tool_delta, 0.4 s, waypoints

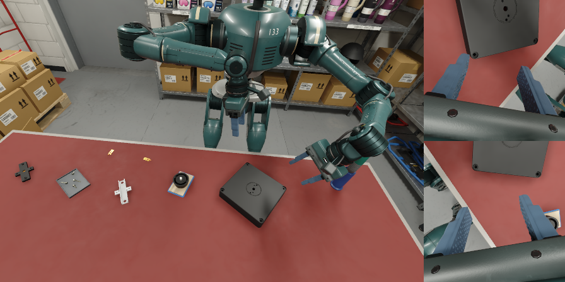R 113 427 496, 16 98 -13, -38 -6 -92, 62. L 312 502 372, -40 89 20, -43 -37 82, 62. Base. Camera 677, 4 71 70, 100 -5 0

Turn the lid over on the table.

R502513553501509578500 L542462563501488466500 B500500500
